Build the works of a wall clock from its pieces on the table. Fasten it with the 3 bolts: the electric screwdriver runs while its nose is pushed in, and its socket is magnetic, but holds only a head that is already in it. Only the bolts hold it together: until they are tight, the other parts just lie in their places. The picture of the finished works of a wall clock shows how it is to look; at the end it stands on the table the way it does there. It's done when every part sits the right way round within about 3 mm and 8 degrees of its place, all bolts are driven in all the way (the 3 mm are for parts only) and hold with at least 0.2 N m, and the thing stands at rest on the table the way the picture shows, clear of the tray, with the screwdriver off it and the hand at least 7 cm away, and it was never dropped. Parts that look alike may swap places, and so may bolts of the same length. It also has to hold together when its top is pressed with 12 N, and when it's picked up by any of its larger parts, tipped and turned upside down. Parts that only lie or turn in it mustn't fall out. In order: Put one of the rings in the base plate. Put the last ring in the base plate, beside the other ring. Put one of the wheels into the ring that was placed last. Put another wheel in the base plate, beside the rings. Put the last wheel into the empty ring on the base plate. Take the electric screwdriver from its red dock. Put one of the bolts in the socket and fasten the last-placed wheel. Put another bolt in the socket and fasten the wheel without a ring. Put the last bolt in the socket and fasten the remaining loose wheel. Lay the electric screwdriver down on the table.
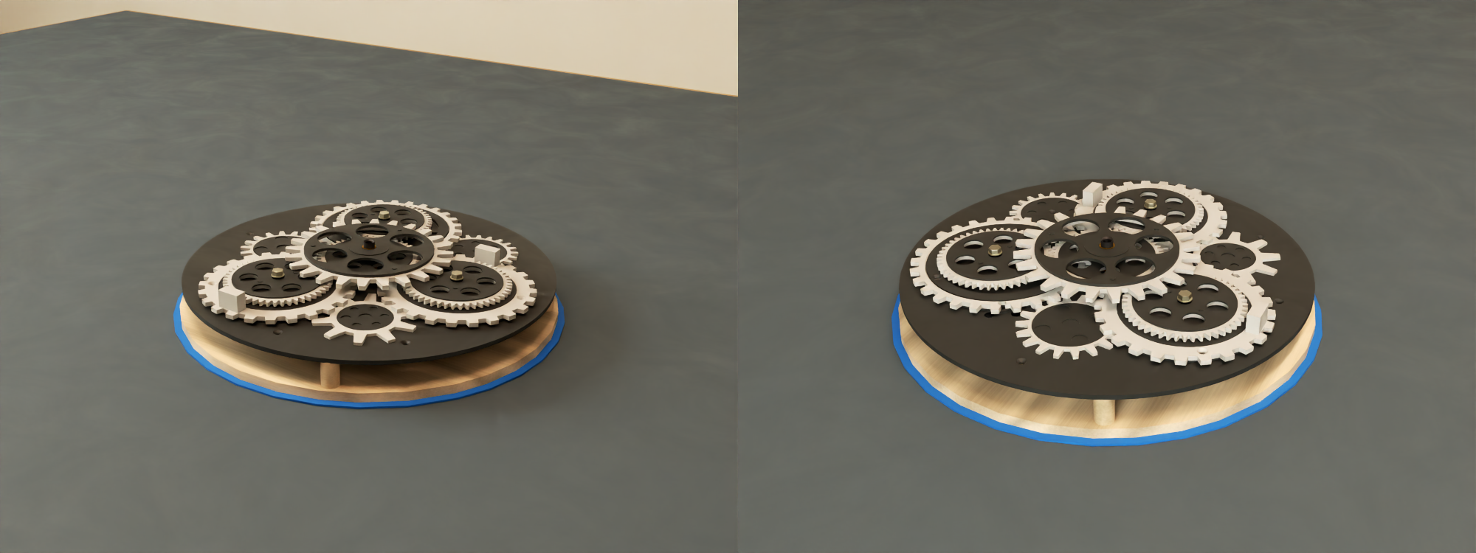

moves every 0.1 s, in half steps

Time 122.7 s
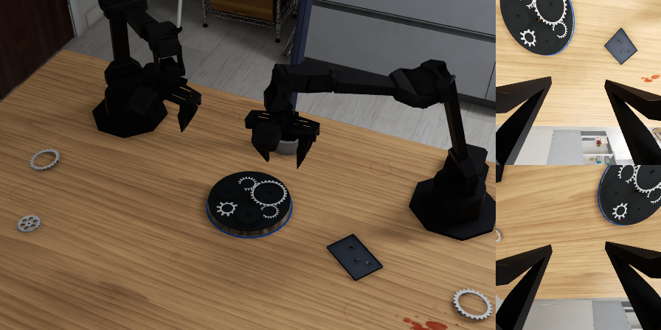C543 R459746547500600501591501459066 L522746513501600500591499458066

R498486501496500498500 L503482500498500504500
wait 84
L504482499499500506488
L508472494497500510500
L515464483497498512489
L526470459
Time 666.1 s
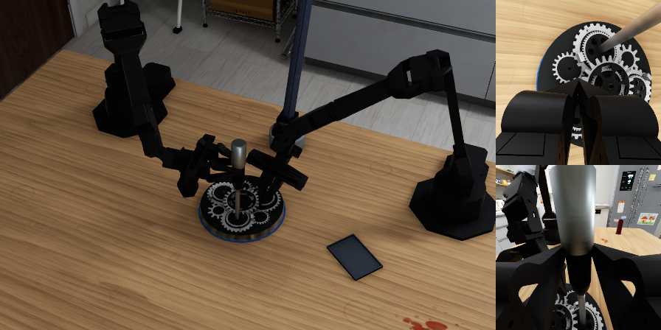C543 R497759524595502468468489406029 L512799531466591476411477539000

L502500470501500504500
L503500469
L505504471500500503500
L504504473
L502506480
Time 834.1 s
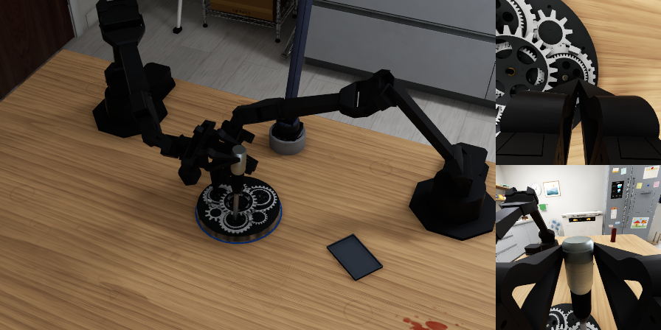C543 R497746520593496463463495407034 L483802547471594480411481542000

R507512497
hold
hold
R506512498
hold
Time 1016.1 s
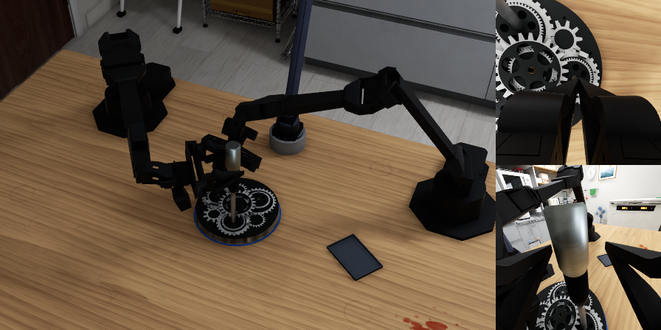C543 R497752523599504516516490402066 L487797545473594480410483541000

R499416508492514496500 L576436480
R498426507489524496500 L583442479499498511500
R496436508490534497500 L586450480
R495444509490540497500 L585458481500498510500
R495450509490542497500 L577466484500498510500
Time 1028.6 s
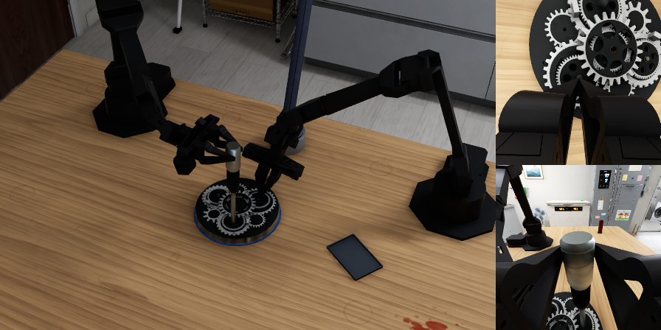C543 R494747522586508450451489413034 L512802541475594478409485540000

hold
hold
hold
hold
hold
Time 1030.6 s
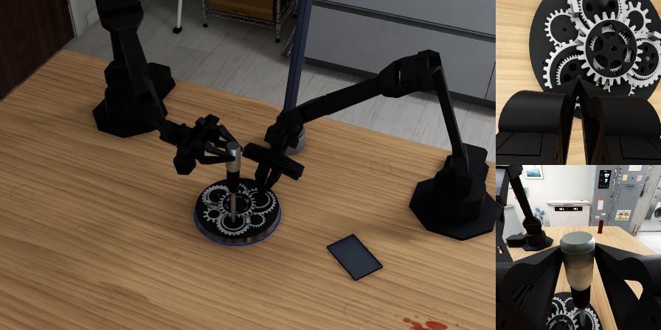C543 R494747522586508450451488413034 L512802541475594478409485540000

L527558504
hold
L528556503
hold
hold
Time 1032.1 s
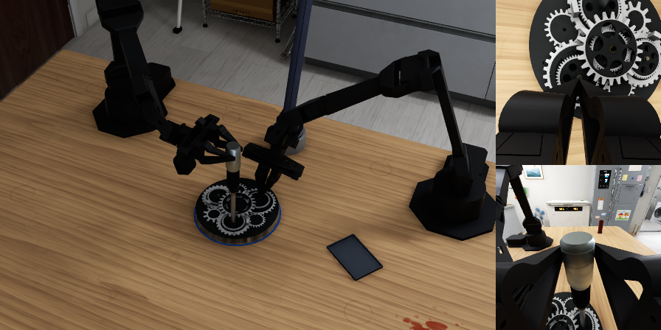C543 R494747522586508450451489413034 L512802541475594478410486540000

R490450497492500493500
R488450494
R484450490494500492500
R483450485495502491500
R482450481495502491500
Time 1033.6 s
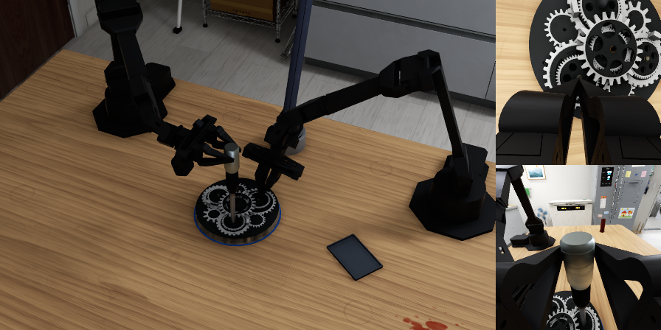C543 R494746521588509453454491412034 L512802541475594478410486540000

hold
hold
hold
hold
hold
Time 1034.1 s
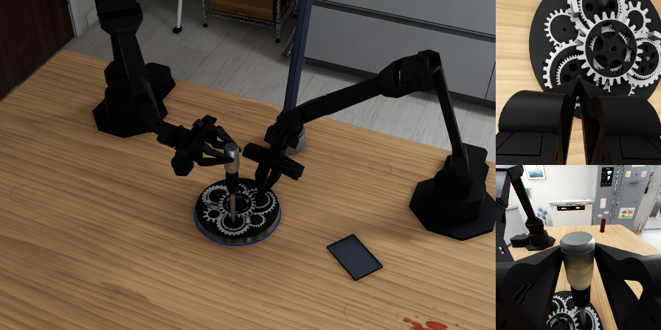C543 R494746521588509453454491412034 L512802541475594478410486540000

hold
hold
hold
hold
hold
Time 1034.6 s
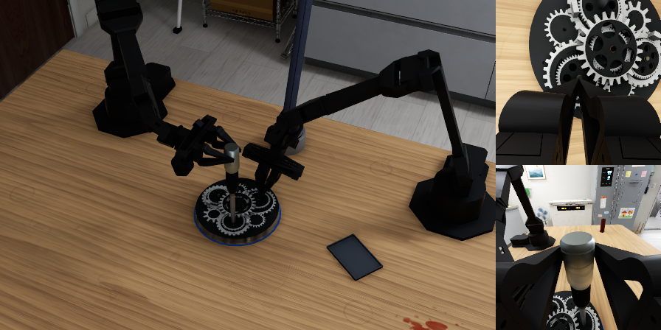C543 R494746521588509453454491412034 L512802541475594478410486540000

hold
hold
hold
hold
hold
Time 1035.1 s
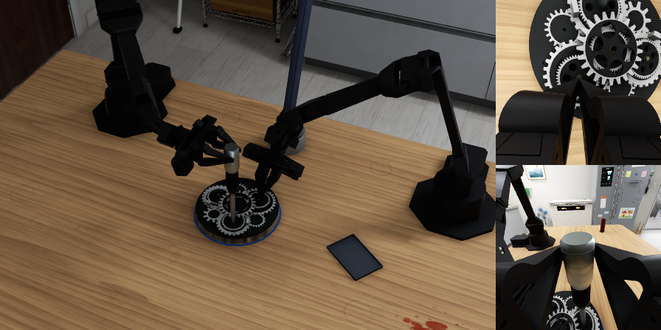C543 R494746521588509453454491412034 L512802541475594478410486540000

hold
hold
hold
hold
hold
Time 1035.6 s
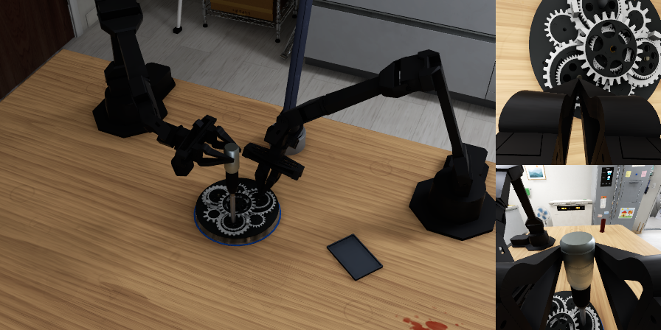C543 R494746521588509453454491412034 L512802541475594478410486540000

hold
hold
hold
hold
hold
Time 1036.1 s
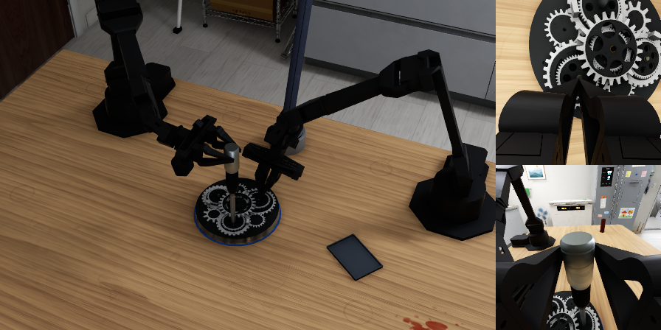C543 R494746521588509453454491412034 L512802541475594478410486540000

hold
hold
hold
hold
hold
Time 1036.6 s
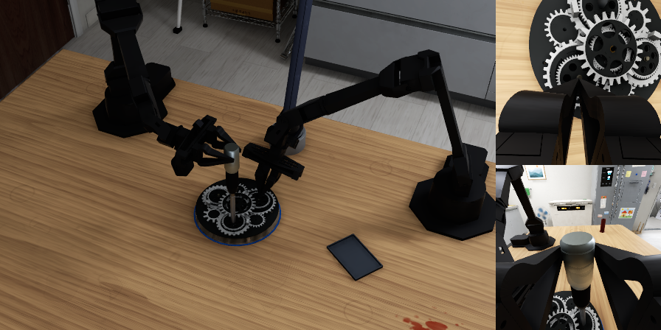C543 R494746521588509453454491412034 L512802541475594478410486540000

hold
hold
hold
hold
hold
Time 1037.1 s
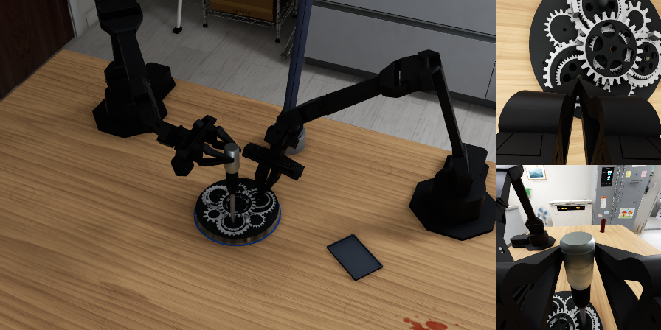C543 R494746521588509453454491412034 L512802541475594478410486540000

hold
hold
hold
hold
hold
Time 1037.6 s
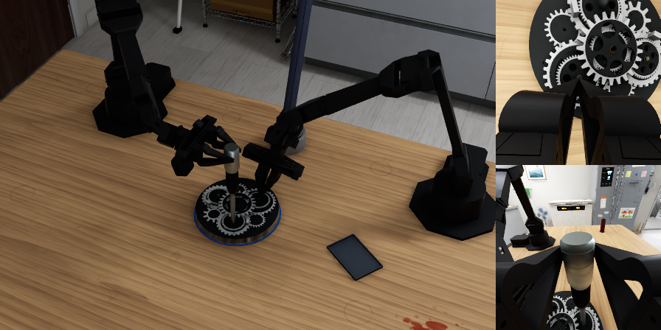C543 R494746521588509453454491412034 L512802541475594478410486540000

hold
hold
hold
hold
hold
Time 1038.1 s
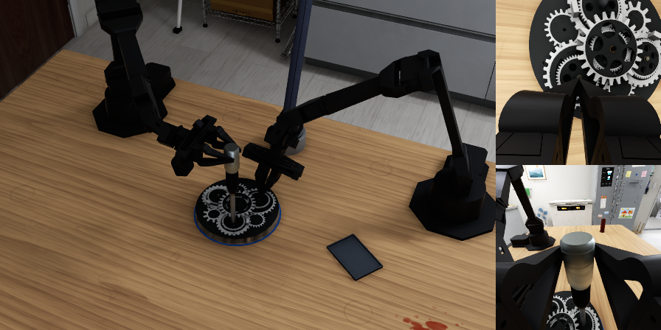C543 R494746521588509453454491412034 L512802541475594478410486540000

hold
hold
L528558503
hold
L528560503
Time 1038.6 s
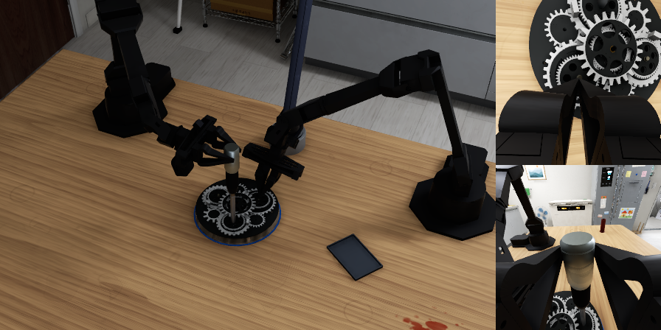C543 R494746521588509453454491412034 L512802541475594478410486540000

L529560505
L529562505501496482500
hold
L531562503
hold
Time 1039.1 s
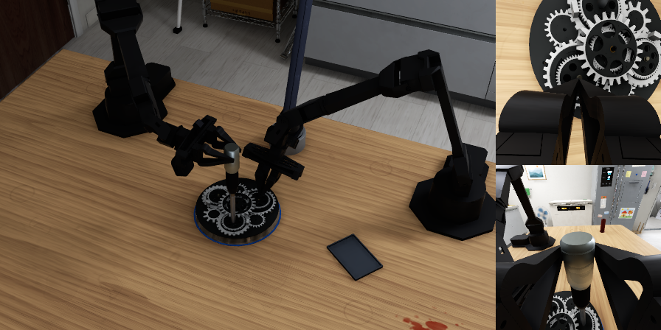C543 R494746521588509453454491412034 L512802541475594477410486540000

L531564503
hold
L532566502
hold
hold
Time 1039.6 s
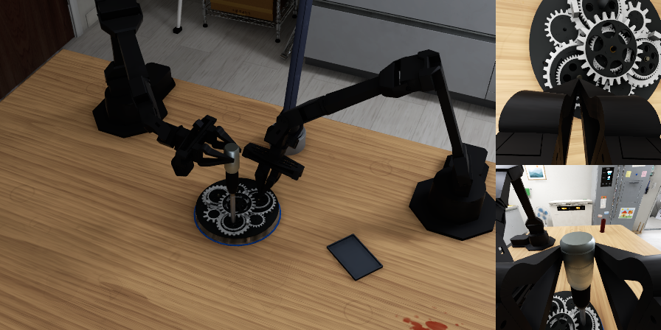C543 R494746521588509453454491412034 L512802541475594477409486540000

hold
hold
hold
hold
hold
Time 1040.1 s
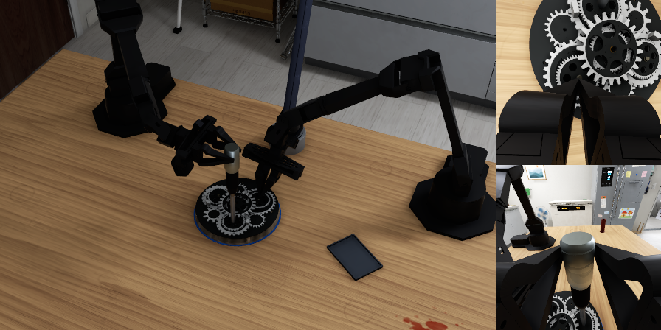C543 R494746521588509453454491412034 L512802541475594477409486540000

hold
hold
hold
hold
R478452482
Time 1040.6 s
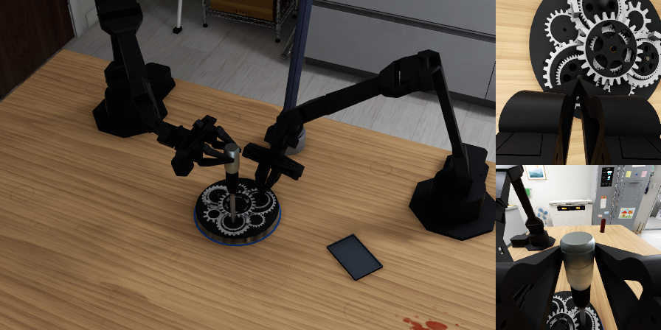C543 R494746521588509453454491412034 L512802541475594477409486540000

R477452480
R474452477
R473454476495508491500
R469454471
R468454469
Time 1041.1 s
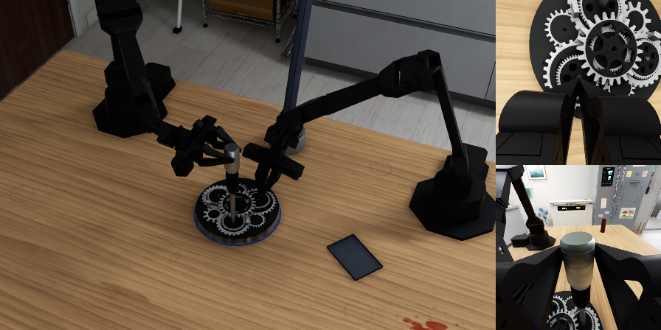C543 R494746520588509454454491411034 L512802541475594477409486540000

R464454467497508490500
R461454464
R460456463
R459458461497512490500
R457458462
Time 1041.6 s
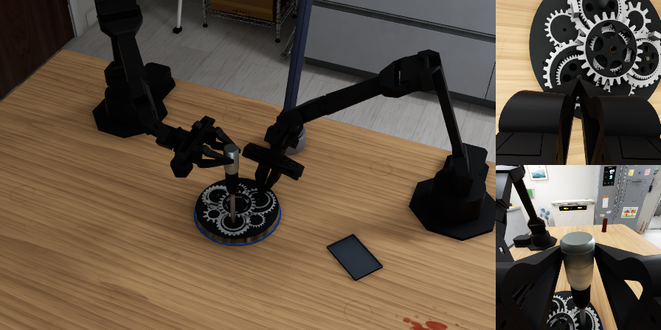C543 R493746520589508455456493411034 L512802541475594477409486540000

R457458462
hold
hold
hold
hold
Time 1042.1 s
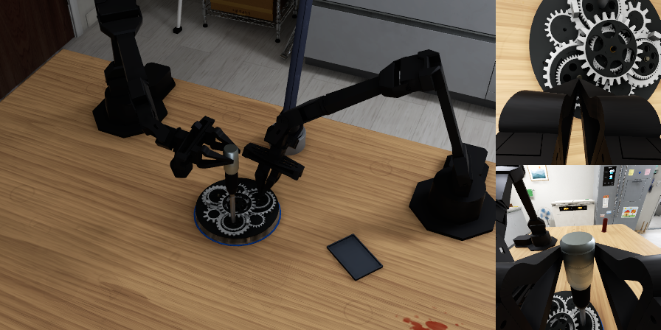C543 R493746520589508455456493411034 L512802541475594477409486540000

hold
hold
hold
hold
hold
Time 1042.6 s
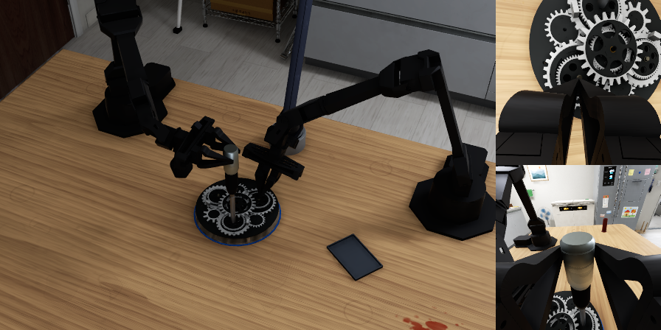C543 R493746520589508455456493411034 L512802541475594477409486540000

hold
hold
hold
hold
hold
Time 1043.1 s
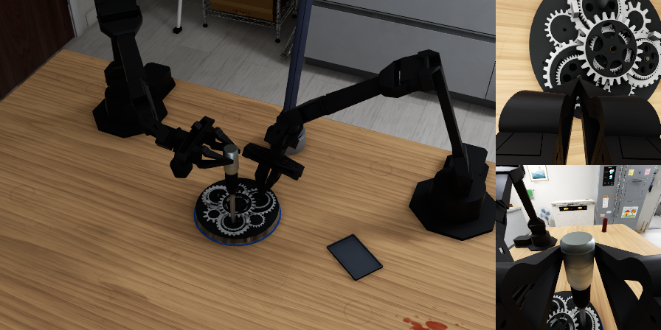C543 R493746520589508455456493411034 L512802541475594477409486540000

hold
hold
hold
hold
hold
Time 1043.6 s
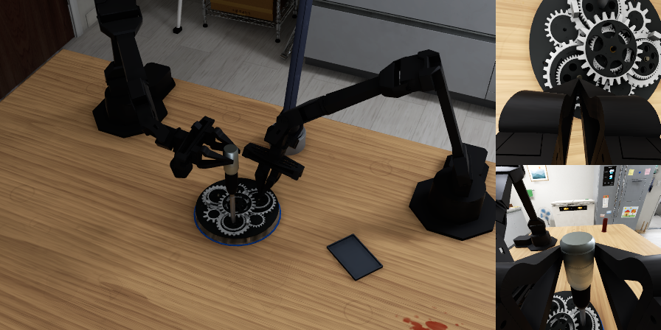C543 R493746520589508455456493411034 L512802541475594477410486540000

hold
hold
hold
hold
hold
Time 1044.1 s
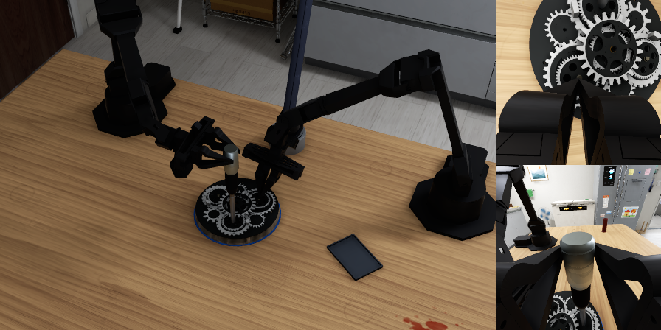C543 R493746520589508455456493411034 L512802541475594477410486540000

hold
hold
hold
hold
hold
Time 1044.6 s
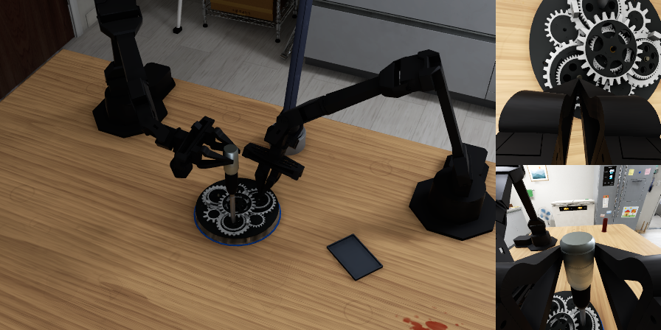C543 R493746520589508455456493411034 L512802541475594477410486540000

hold
hold
hold
hold
hold
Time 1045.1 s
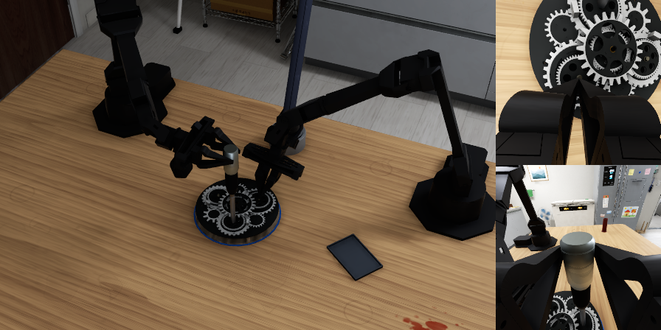C543 R493746520589508455456493411034 L512802541475594477410486540000

hold
hold
hold
hold
hold
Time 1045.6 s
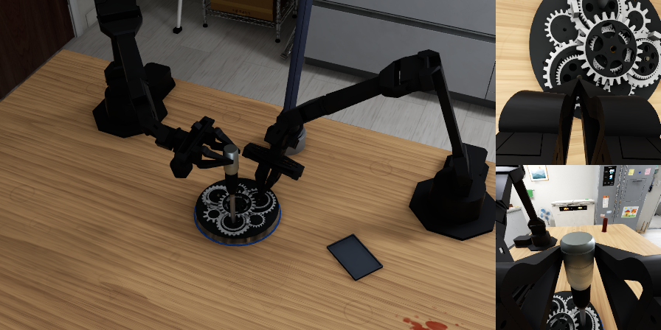C543 R493746520589508455456493411034 L512802541475594477410486540000

hold
hold
hold
hold
hold
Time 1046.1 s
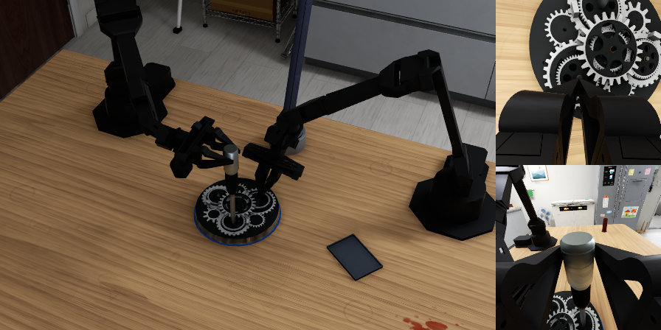C543 R493746520589508455456493410034 L512802541475594477410486540000

hold
hold
hold
hold
hold
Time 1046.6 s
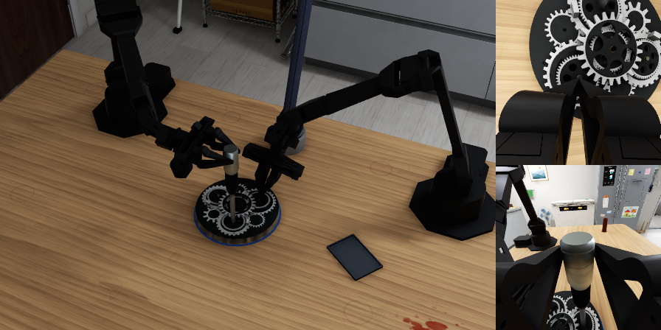C543 R493746520589508455456493410034 L512802541475594477410486540000

hold
R458458464
hold
R457458462
R455458459
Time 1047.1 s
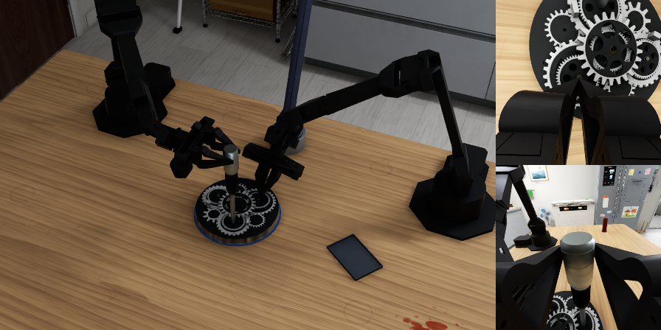C543 R493746520589508456456493410034 L512802541475594477410486540000

R454458458495514491500
R451460455
R450460453
R447460450
R446460451495516491500
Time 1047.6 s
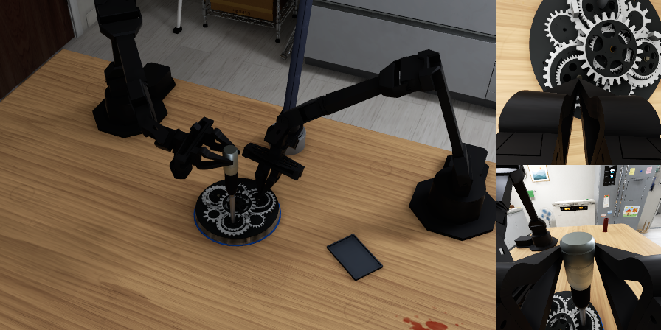C543 R493746519590508456457495410034 L512802541475594477410486540000

R444458450
R443458451
hold
hold
hold
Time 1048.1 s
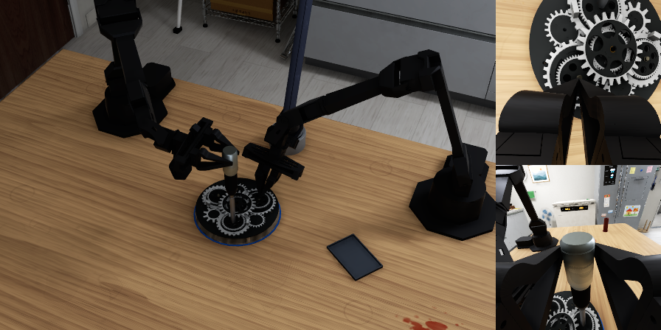C543 R493746518590508457457496410034 L512802541475594477410486540000

hold
hold
hold
hold
hold
